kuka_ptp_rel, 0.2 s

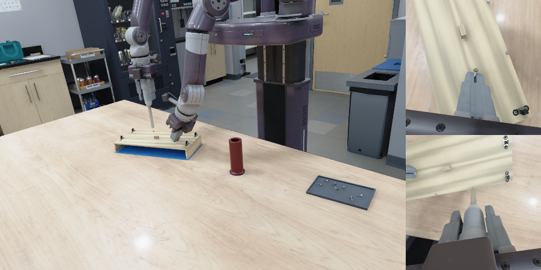R joints 2 27 58 71 0 24 -27, 438 -205 188, 0 0 -100, 43 -90 0, 35. L joints -16 77 23 68 88 34 21, 444 -50 59, 0 -59 -81, -100 0 0, 2. Torso joints 861. Base. Camera 1031 804 487, -59 -70 -39, -73 67 -10

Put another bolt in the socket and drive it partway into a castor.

R: PTP_REL {A1 -0.11, A2 -0.34, A3 0.04, A4 0.24, A5 1.20, A6 -0.05, A7 -0.48}
R: GRIP(0.0)
L: PTP_REL {A1 -0.02, A2 -0.09, A3 -0.05, A4 0.07, A5 -0.09, A6 0.00, A7 0.12}
L: GRIP(0.0)
